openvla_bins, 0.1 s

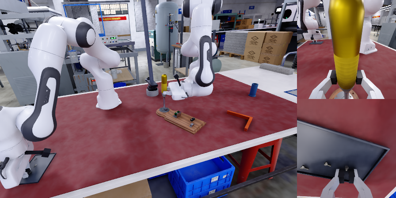R -495 296 605, 6 90 44, 37 39 -84, 8. L 100 -49 921, -100 5 0, -2 -44 90, 33. Camera 519, -6 -90 -44

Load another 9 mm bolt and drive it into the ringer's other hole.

128 128 128 128 128 128 1 128 128 128 128 128 128 0
